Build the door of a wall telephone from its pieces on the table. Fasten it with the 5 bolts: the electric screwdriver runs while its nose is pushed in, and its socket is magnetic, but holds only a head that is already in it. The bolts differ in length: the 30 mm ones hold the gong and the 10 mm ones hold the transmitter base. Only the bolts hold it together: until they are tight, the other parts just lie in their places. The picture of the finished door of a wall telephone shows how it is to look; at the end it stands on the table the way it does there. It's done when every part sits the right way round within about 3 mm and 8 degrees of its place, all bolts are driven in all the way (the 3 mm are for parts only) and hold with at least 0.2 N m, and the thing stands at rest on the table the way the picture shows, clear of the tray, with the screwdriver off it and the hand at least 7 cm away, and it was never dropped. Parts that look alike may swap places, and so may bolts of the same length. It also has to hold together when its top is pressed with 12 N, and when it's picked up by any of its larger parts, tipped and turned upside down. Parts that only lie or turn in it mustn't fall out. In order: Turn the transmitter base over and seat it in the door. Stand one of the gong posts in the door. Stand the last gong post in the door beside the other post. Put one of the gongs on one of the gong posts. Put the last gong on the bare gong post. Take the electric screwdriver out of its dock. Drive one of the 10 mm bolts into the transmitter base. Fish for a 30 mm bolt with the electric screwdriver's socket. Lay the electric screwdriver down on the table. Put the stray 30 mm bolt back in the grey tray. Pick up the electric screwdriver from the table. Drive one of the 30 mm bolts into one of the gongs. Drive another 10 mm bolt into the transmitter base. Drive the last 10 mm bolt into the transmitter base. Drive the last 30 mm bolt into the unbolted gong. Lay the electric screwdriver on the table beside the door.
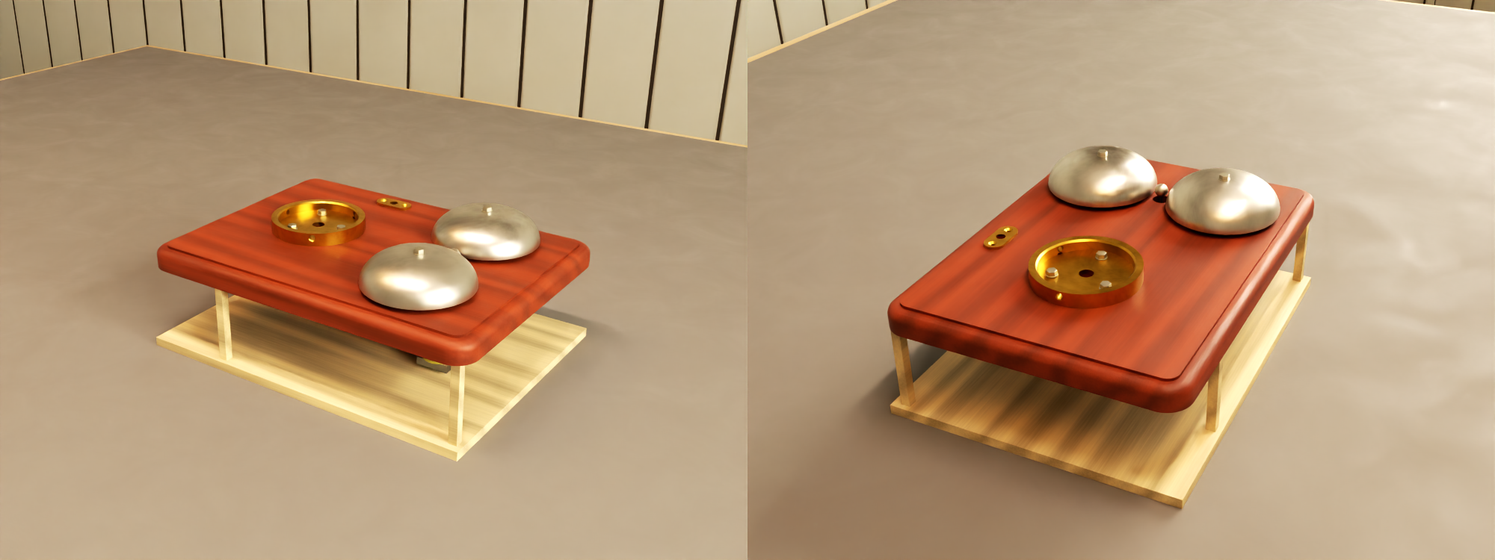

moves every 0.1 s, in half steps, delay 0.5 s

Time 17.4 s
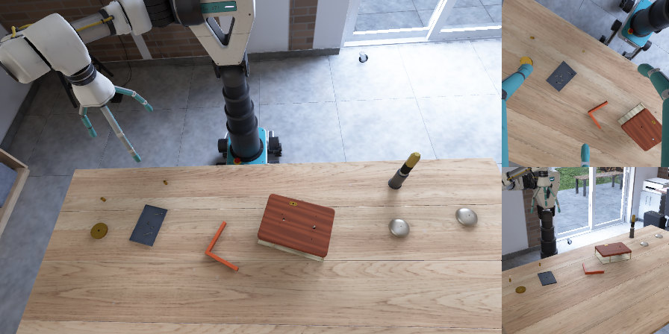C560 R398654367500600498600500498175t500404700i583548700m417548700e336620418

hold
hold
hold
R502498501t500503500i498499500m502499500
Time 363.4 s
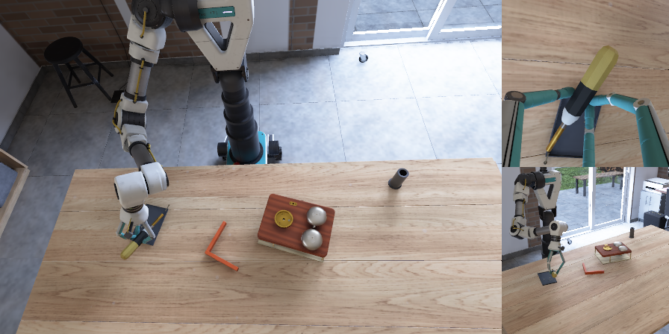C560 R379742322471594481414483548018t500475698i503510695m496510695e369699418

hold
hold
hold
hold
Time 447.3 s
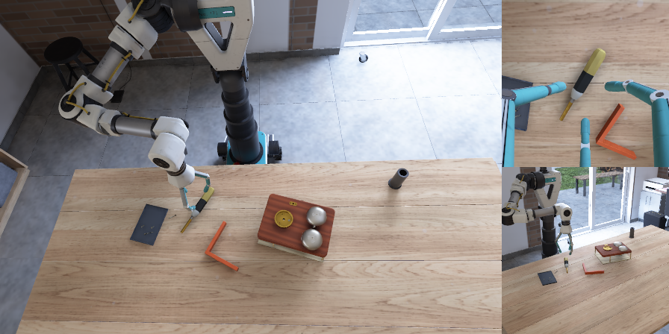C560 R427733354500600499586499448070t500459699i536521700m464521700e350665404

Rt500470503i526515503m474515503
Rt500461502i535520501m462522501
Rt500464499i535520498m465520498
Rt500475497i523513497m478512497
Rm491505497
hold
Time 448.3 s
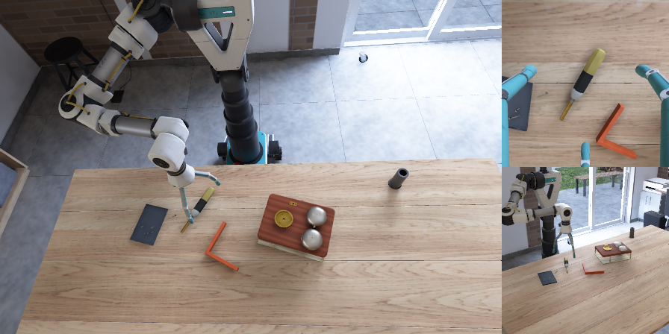C560 R427733354500600499585499448175t500407700i582548700m418547701e350665404

R465506490500504500500t500511500i491495499m510494500
R447514487500508500500t500513500i491494500m510494500
R430526481499510502500t500513500i489494500m510494500
R416540477499512502500t500512500i489494500m510494500
R415556474499514502500t500512500i489494500m510494500
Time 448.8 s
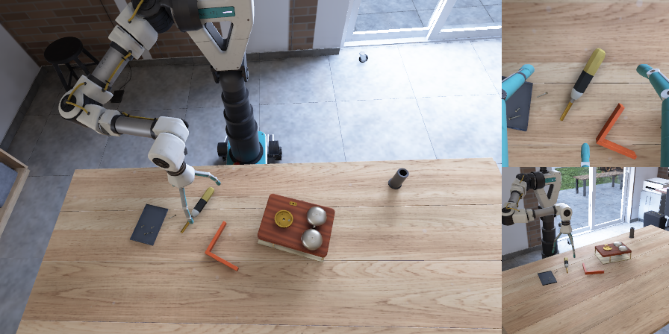C560 R427733354500600499585499448172t500408700i580546700m420546700e350665404

R419568476497514501500t500513500i489494500m511494500
R435570483497514501500t500512500i489494500m511494500
R452566489497512501500t500513500i489494500m511494500
R470554493t500512500i489494500m511494500
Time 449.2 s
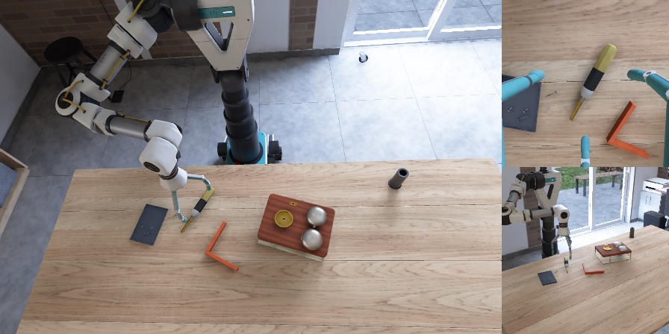C560 R419735352500600499584500445139t500425699i567538699m434538700e346664408

R482542496500506500500t500512500i490494500m510494500
R494524499t500512490i490494495m510494495
Rt500512480i490494485m510494484
Rt500512471i490494476m510494475
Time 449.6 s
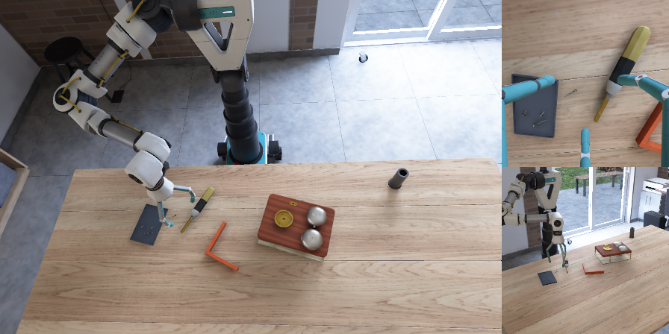C560 R406745348500600499579500439107t500441699i552530699m448530699e342666413

Rt500506488i492495485m508496485
R502498501t500508498i490494495m510494496
Rt500514494i482489491m518490492
Rt500519488i478487487m522487487
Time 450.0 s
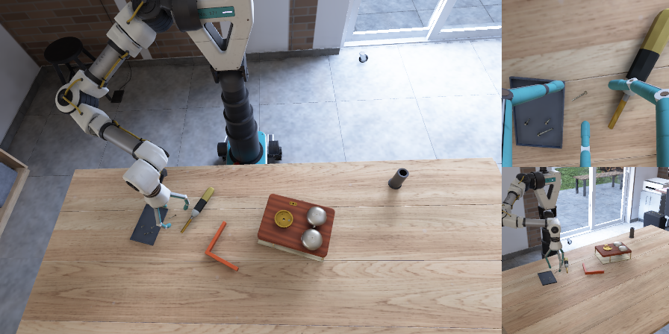C560 R401753347500600499576500436075t500458697i539523698m461522698e342668415

Rt500514489i483490488m517490488
Rt500501500i504502498m496502498
Rt500490503i514508501m486508501
Rt500484503i518511501m482511501
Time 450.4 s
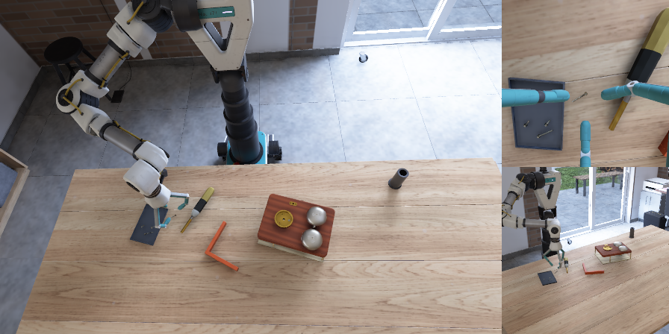C560 R401754347500600499576500435047t500470675i526515678m474515678e342669416

Rt500487501i513508500m487508500
hold
hold
hold
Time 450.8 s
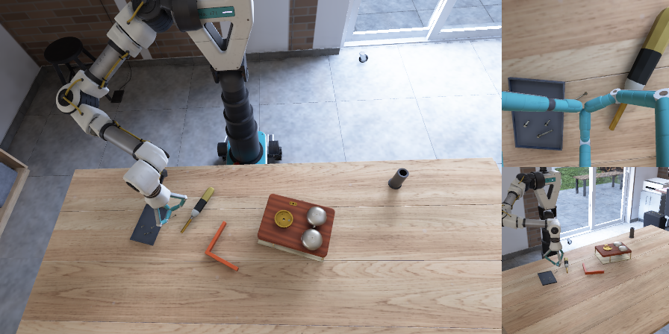C560 R401754347500600499576500435005t500488664i506503666m494503666e342669416

hold
hold
hold
hold
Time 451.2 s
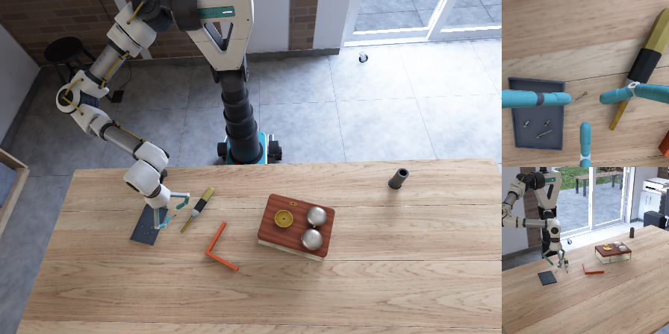C560 R401754347500600499576499435044t500472667i524514667m476514667e342669416

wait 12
Rt500503500i498499500m502499500
R501506503t500508500i493496500m507496500
R503516503499498502500t500512500i490494500m510494500
R503532503499496502500t500510500i490494500m510494500
R504542502499494502500t500502499i498499499m503498499e506510501
R502546501500494500500t500503498i496498498m504498498
R504546502498494499500t500504498i496498498m503498498
R504538502i496498499
R504530502498496499500t500502500m502499500
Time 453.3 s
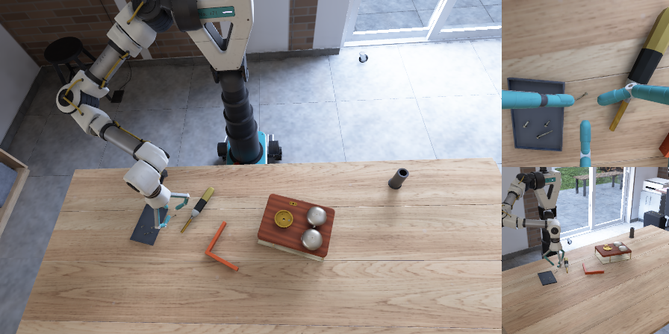C560 R401755347500600499577500436032t500479667i520511667m480511667e342669416

R502520501t500498502i501501502m499501502
R502512501
hold
R501500503
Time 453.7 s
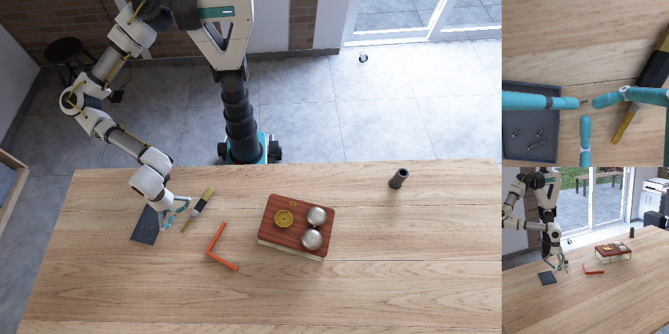C560 R402762347499600499579500438018t500485666i513508665m487508666e343671415

hold
hold
Rt500499501
hold
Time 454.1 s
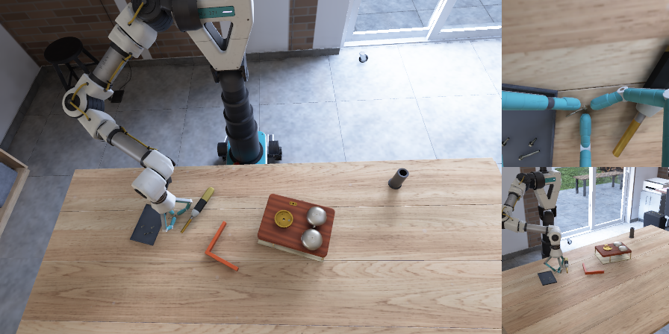C560 R402767347500600498580499440017t500485667i513508667m487508667e344673416

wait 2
R501500503
Rt500498501
Rt500498502
hold
Rt500497502
hold
Rt500497502
Rt500497502
Rt500499502i500499501m501500501
Rt500501500i499499500m501499500
Rt500503499i496497498m504497498
R502500501t500506497i493496496m507496496
Rt500506497i493496496m507496496
Rt500499502i502501502m499501502
Rm496502503
Rt500496503i505503504m495503504
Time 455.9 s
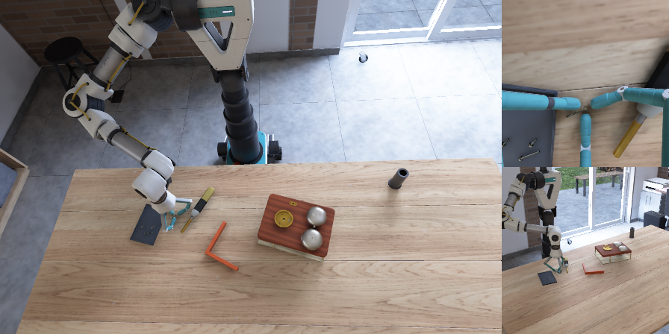C560 R402767347500600498580499440016t500486667i513507668m487508668e344673416

Rt500497502i501501501m498501501
Rt500497502
Rt500497502
hold
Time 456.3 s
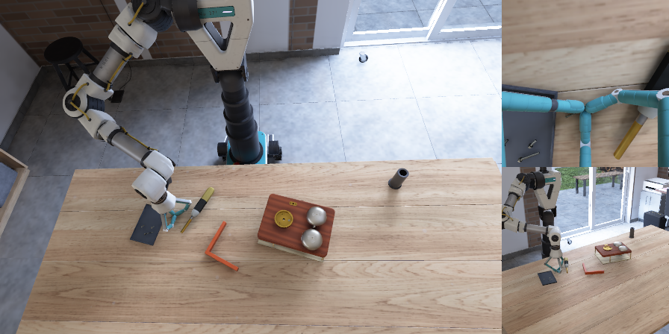C560 R402767347500600498580499440004t500491665i507504664m493504665e344673416

Rt500497502
Rt500501501i497498500m503498500
R501498503t500501499i497498498m503498498
Rt500504498i495497497m506497497
Rt500507497i493496496m507496496
R502498501
Rt500503499i496498499m504498499
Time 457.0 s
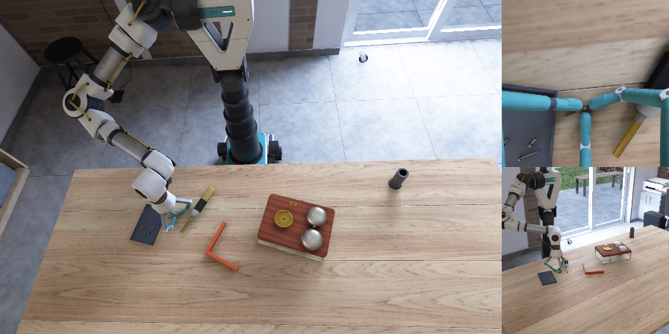C560 R402767347500600498580499440012t500489667i511506668m489506668e344673416

R501500503t500500501i498499499m502499499
Rt500499501i499500500m501499500
Rm501500500
Rt500499501i500500501m499500500
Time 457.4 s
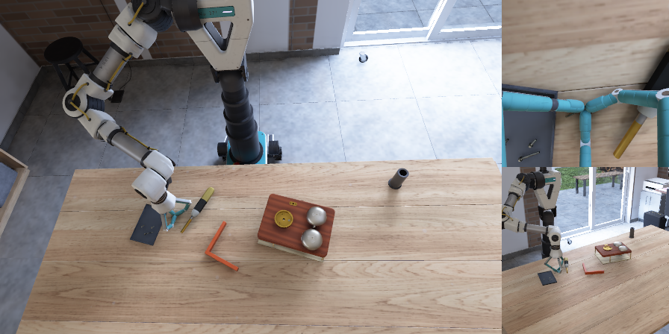C560 R402767347500600498580499440002t500492665i506503665m494504665e344673416

Rt500499501i501501501
Rm499501500
Rt500499501m499501501
R502500501t500501499i498499499m502499499
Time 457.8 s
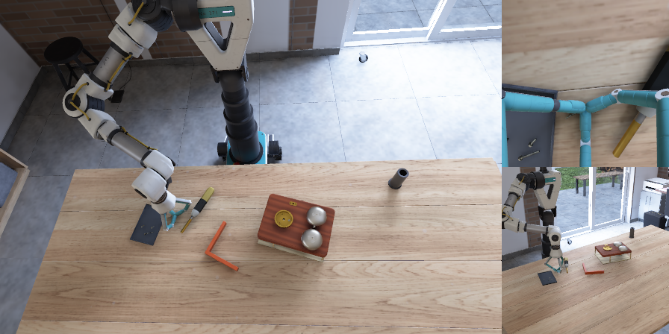C560 R402767347500600498580499440001t500493666i506503665m494504666e344673416

Rt500502499i496498498m503498499
hold
Rt500503499i496497499m503498499
Ri495497498m504498498
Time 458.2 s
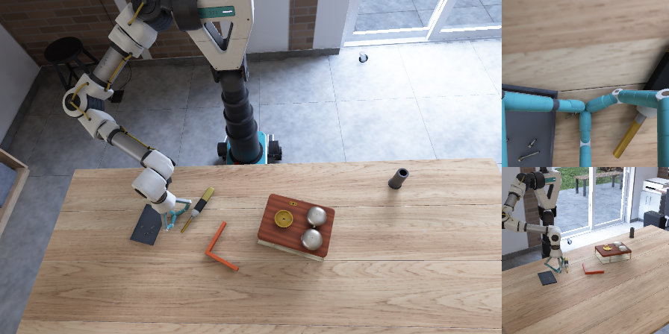C560 R402767347500600498580499440003t500492666i507504666m493504666e344673416

Rt500504498m505498498
Rt500504498i494496497m506497497
hold
hold
